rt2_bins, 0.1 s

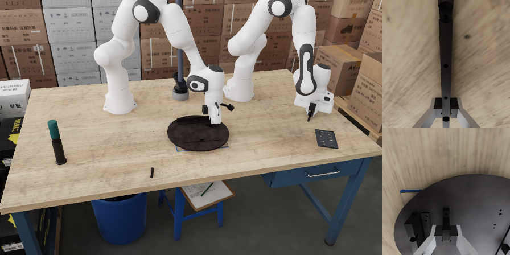R 357 80 52, 2 0 -100, 100 -7 2, 10. L 361 658 24, 0 0 -100, 65 76 0, 11. Camera 1710 -426 961, -80 23 -56, 26 97 4

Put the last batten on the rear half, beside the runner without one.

0 128 128 128 128 128 128 255 128 128 128 128 128 128 255
